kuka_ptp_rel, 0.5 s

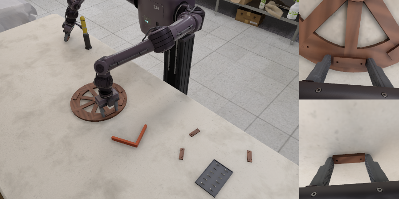R joints 40 104 -78 88 -34 -3 -50, 325 -705 776, 26 -31 -92, 77 64 0, 57. L joints 100 15 -126 72 -60 18 50, 566 116 784, 0 1 -100, -99 16 0, 67. Torso joints 657. Base. Camera 1026 896 1739, -49 -51 -70, -71 70 -1

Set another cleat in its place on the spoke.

R: PTP_REL {A1 7.09, A2 1.51, A3 -0.65, A4 2.66, A5 -6.27, A6 -0.01, A7 0.22}
R: GRIP(47.4)
L: PTP_REL {A1 2.62, A2 3.53, A3 3.05, A4 5.26, A5 -0.09, A6 0.04, A7 0.97}
SET_torso({t1 5.4})
